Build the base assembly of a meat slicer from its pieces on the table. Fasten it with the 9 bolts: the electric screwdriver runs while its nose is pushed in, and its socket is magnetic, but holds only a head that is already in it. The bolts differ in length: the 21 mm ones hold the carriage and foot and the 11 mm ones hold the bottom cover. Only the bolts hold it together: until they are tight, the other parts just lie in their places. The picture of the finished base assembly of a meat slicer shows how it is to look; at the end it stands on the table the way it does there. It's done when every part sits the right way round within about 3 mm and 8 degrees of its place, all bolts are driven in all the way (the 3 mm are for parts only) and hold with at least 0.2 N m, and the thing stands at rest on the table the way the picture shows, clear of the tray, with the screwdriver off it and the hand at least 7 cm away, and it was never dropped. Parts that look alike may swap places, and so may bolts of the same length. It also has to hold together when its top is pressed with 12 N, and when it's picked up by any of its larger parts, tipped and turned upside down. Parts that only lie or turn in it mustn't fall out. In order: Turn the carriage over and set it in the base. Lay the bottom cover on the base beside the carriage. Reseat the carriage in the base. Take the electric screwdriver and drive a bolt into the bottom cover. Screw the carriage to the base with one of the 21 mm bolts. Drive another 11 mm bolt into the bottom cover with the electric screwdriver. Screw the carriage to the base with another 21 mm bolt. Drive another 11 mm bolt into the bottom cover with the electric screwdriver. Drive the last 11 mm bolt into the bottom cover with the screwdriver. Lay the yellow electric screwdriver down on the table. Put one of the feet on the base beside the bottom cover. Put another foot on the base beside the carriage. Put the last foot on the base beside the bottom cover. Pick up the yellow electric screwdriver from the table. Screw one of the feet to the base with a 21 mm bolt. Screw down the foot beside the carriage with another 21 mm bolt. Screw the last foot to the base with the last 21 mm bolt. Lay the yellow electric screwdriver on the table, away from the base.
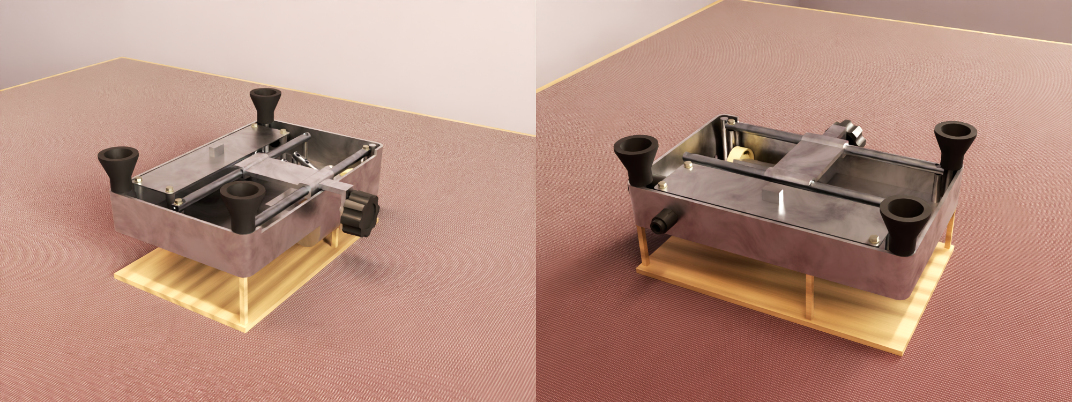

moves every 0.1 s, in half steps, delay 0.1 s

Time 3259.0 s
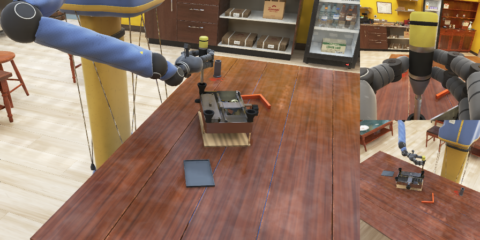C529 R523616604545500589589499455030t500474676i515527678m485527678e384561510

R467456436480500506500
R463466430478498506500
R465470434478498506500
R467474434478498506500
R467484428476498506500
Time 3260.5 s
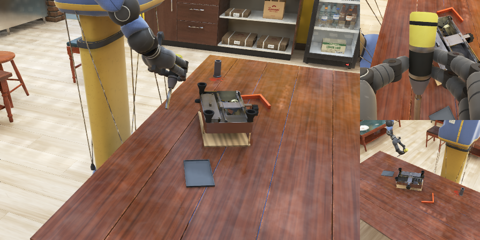C529 R493616539533569565593490464030t500474676i515527678m485527678e395465500

R459538420472496512500
R459540420472496510500e530488500
R461542420472496510500
R459546420472496510500e532502494
R459550424472496510500
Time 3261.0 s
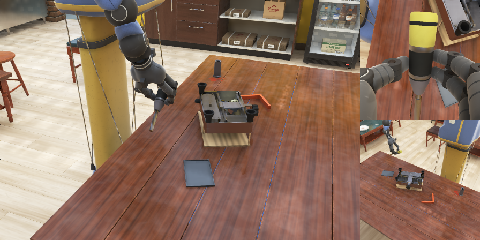C529 R482628516523585547595491470030t500474676i515527678m485527678e403459500

R461552426472496510500
R463556428474496512500e526532486
R465560426474498512500
R467566428474498510500e524552482
R467570432476496508500
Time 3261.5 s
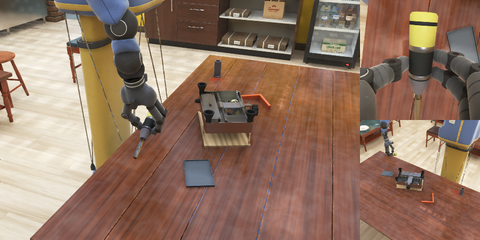C529 R473644495513596527597494475030t500474676i515527678m485527678e410463498

R467570436478496508500e516568482
R472568444480498508500
R474562450480498508500e516566486
R476558456482498508500
R476556462484498506500e518560488
